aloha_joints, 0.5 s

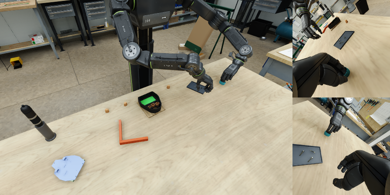R joints 49 12 -58 72 59 -59 -21, 561 39 90, 0 1 -100, 43 90 1, 24, tips 12 21 105, 18 58 105, 3 58 105, -11 58 103, -23 59 92. L joints 47 46 -63 59 108 -66 -89, 522 299 25, 0 0 -100, -11 99 0, 3, tips 13 -33 105, 20 -49 105, 6 -47 106, -8 -34 56, -18 -33 50. Torso joints 754. Base. Camera 942 -526 617, -63 34 -70, 49 87 -1
[0.827, 0.808, -1.094, 1.029, 1.884, -1.144, -1.561, 0.03, 0.013, -0.033, 0.105, 0.020, -0.049, 0.105, 0.006, -0.047, 0.106, -0.008, -0.034, 0.056, -0.018, -0.033, 0.050, 0.859, 0.217, -1.013, 1.254, 1.027, -1.025, -0.374, 0.30, 0.012, 0.021, 0.105, 0.018, 0.058, 0.105, 0.003, 0.058, 0.105, -0.011, 0.058, 0.103, -0.023, 0.059, 0.092, 0.754, 0.000, 0.000, 0.000]

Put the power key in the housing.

[0.862, 0.864, -1.111, 1.126, 1.890, -1.154, -1.490, 0.00, 0.014, -0.044, 0.100, 0.019, -0.043, 0.103, 0.005, -0.040, 0.103, -0.008, -0.034, 0.053, -0.017, -0.033, 0.048, 0.860, 0.219, -1.012, 1.259, 1.027, -1.029, -0.371, 0.30, 0.012, 0.021, 0.105, 0.018, 0.058, 0.105, 0.003, 0.058, 0.105, -0.010, 0.058, 0.102, -0.023, 0.059, 0.092, 0.753, 0.000, 0.000, 0.000]
